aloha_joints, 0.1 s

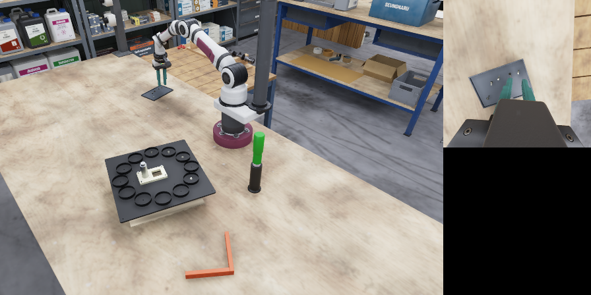R joints 92 63 58 -18 60 -5, -22 -570 42, -2 -13 -99, -98 21 -1, 20. Camera 798 796 810, -54 -58 -61, -74 67 1
[1.604, 1.100, 1.004, -0.310, 1.052, -0.094, 0.25]

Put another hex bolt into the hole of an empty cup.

[1.609, 1.128, 0.980, -0.309, 1.014, -0.082, 0.25]
